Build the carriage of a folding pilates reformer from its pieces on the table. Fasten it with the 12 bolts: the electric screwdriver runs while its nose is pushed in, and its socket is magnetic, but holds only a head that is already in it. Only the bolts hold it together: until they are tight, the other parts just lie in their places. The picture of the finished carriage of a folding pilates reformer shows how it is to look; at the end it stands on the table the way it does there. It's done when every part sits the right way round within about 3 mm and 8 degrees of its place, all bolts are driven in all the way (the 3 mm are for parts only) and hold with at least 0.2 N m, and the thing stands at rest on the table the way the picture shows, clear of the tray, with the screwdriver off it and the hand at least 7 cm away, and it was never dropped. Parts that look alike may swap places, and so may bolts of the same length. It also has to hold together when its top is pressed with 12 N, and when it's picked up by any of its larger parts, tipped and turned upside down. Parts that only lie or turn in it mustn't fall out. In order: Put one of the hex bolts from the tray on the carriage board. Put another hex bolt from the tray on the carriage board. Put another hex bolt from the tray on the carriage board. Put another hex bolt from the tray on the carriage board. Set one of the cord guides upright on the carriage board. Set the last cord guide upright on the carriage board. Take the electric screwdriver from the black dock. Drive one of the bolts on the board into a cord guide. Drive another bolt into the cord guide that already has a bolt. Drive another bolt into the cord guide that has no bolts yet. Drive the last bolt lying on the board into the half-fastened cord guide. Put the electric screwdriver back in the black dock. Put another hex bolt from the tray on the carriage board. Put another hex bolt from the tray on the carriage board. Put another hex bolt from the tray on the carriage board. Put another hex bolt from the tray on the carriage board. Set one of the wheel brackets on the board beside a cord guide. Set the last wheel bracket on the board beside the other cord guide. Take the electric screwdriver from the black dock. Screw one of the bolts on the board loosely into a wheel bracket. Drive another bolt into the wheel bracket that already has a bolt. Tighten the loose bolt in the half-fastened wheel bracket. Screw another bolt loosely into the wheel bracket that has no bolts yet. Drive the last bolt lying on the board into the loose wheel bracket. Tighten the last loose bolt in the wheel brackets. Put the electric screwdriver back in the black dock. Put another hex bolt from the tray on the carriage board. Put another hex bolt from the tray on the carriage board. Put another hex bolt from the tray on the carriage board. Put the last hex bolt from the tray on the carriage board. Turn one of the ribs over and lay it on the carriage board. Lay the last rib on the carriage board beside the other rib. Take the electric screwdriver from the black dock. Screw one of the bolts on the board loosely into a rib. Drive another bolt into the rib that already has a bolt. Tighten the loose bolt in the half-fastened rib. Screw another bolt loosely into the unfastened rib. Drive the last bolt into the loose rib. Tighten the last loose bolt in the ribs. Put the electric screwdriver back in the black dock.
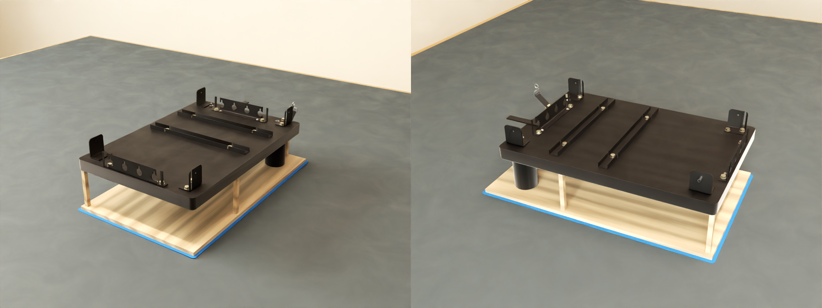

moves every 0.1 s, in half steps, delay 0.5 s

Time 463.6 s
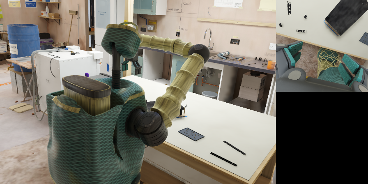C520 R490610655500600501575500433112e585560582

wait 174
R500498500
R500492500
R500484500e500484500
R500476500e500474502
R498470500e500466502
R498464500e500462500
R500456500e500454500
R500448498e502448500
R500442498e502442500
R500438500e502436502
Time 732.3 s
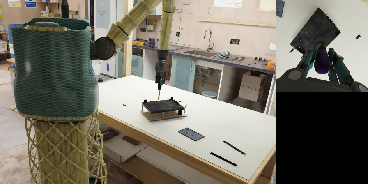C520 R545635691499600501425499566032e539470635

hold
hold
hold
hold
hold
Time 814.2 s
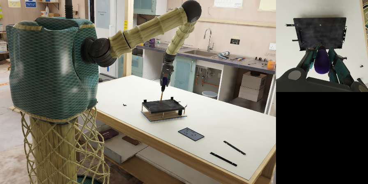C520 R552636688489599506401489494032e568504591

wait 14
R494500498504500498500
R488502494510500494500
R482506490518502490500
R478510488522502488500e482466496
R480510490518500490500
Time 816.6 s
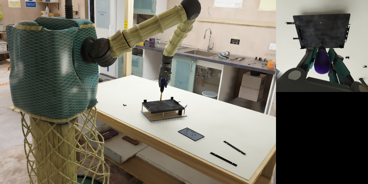C520 R548639686497598520400498494032e565497590

R496496500
hold
hold
hold
hold
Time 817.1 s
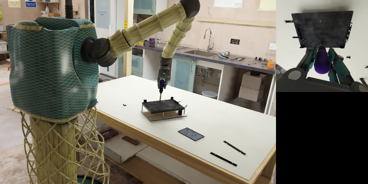C520 R548640686497597523400499494032e565498590

hold
hold
hold
R500500498
R500504498502500498500
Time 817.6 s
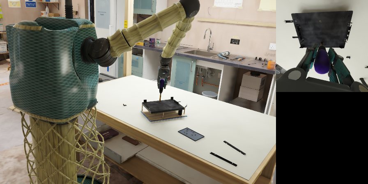C520 R547640686498597523400499494032e565497590

R498504500
R498502500500500500500
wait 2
R498500500
R498500502
R498500504
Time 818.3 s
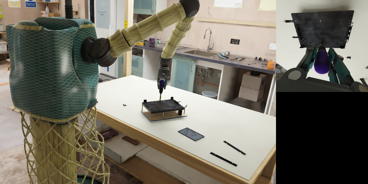C520 R547641686498597524400500494032e565497591

hold
hold
R498500502
R498498510494488498500
R498498520488476496500
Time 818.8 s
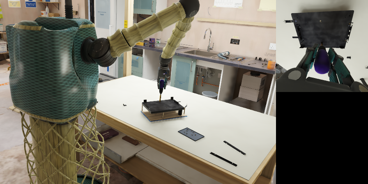C520 R547641686498597523400500494032e565497591

R496498524484470494500
R496498524482468494500
R496498522482468496500
R496500520484468498500
R498502512490466500500
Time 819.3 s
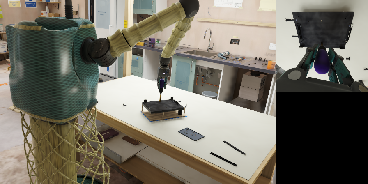C520 R547641688498598518401501485032e565498595

R498502502496464500500
R498500498498464502500
R500500496498464502500
R500500498498464502500
R498502498498462500500
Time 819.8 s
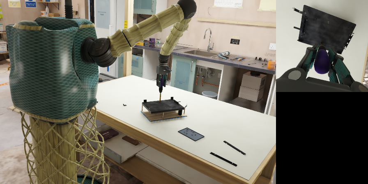C520 R547640694499600503411501455032e565501605

R498502498498462500500
R498500498498464500500
R498500498498464500500
R500500500498464500500
R500500500498464500500
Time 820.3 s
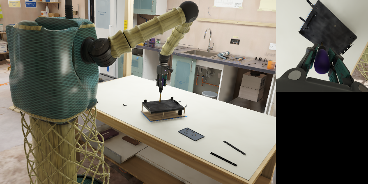C520 R547640694498600502432500426032e568505602

R498500500498462500500
R498500498498462500500
R500500498498464500500
R500500498498464500500
R500500500498464498500
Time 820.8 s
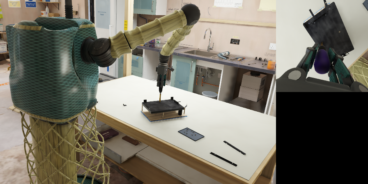C520 R547640694497600502462500408032e570509600

R500500500498464498500
R500500500498464498500
R500500500498476498500
hold
hold
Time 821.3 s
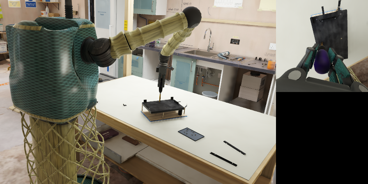C520 R547640693497600500497500400032e571512598

hold
Re512526488
hold
R500500498
hold
R496498500
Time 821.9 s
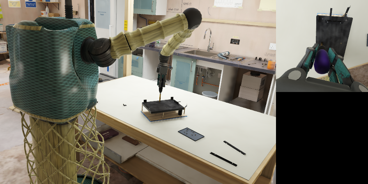C520 R547640694497600500515500401032e572513598

R496498502
R498496502
R500494500
R500490500
R498486500
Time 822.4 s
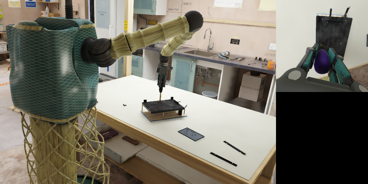C520 R547640694498600500514500401032e573517596

R498484502
R502482502
R506482502
R510484500
R510486500
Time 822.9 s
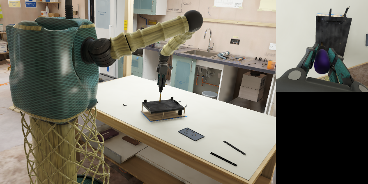C520 R547639694498600499514499401032e573516596

R508490502
hold
hold
R498498500
hold
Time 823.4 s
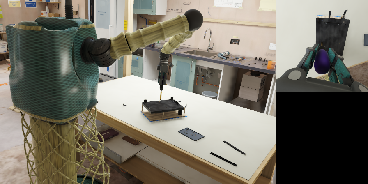C520 R549635694498600499514499401032e573515594

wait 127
R498498502498504500500
R498496506496508498500
R496496512492520496500
R492496518488530494500
R492498524482538494500
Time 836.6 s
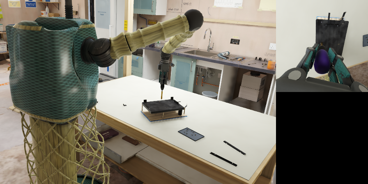C520 R550635694498600499514499401032e573515594

R496502528480544494500
R500504526480542494500
R500506522484534494500
R498506514490524496500
R498504508494514498500
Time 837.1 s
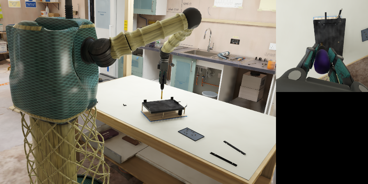C520 R549635697500600491496491400032e570511605

R500500502
hold
R500498500500500500500
hold
hold
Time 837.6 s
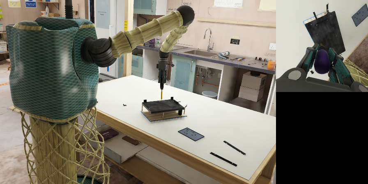C520 R549637703499597477465478409032e565511620

hold
hold
hold
hold
hold
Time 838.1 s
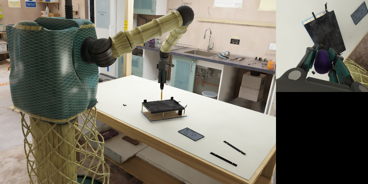C520 R550637703498597476464477410032e565511620

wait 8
R496498500
R494500500
R490504502
R486510504498502500500
R484514504
R488512502
R494506500
hold
hold
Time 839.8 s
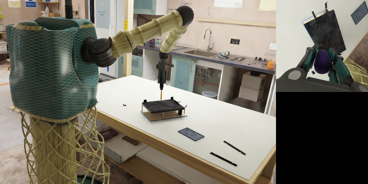C520 R548638703498597476463477410032e565511622

hold
hold
hold
hold
hold
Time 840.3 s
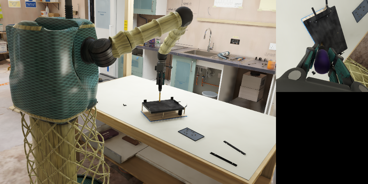C520 R546641703498597476463477410032e565512623

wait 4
R500498500
R500500500
R500502500
R498502498
R498502498
R498502498
R498502500500504500500
R498500500500510498500
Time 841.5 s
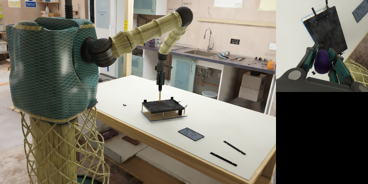C520 R547641703498597475463477410032e565512623

R500502508494518496500
R498506518486522492500
R496510528480524490500
R496512530478526488500
R498514526478526486500
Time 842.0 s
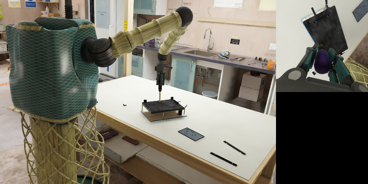C520 R546641703498597476459477412032e565512623

R498512522482526484500
R500510516488512490500
R500504506496488504500
R500500500500472514500
R502500498502466518500
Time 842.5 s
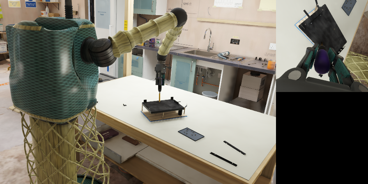C520 R546644710498591459438466429032e557515641

R500500500500466516500
R500500500500466516500
R498500500500466518500
R498500498500466518500
R500498498500468518500
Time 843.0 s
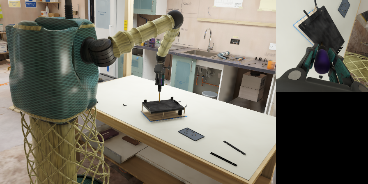C520 R546645712498588453448459425032e556519646

R500498500500468518500
R498500500500468518500
R498500500500468518500
hold
R500500498502508496500
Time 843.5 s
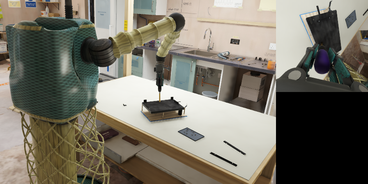C520 R546645712499587451481452414032e558523644

R500500496504526486500
R498500496502532484500
R498498496502532484500
R498498494504532484500
R500494488508532484500
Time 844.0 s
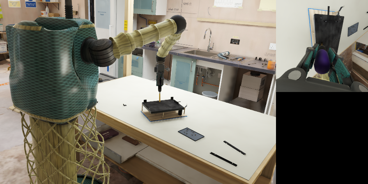C520 R546645712499587451501451413032e560525643

R500492482514530486500
R502490478518528490500
R502490476518524492500
R500492476518512496500
R500492478516496502500
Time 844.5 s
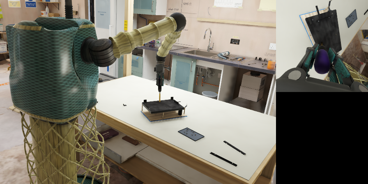C520 R546644710499589455467458416032e559520641

R500492478516486506500
R502494478516480508500
R500496482514484506500
R500498492506492502500
R498500500
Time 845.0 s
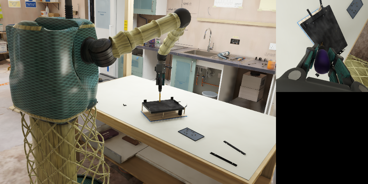C520 R546642704499596472453474416032e564514626

hold
hold
Re539568459
hold
hold
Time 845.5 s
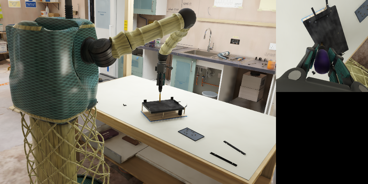C520 R547641701498598480464481409032e568514617

R498500500
R496498500
hold
R500496500
R502492500
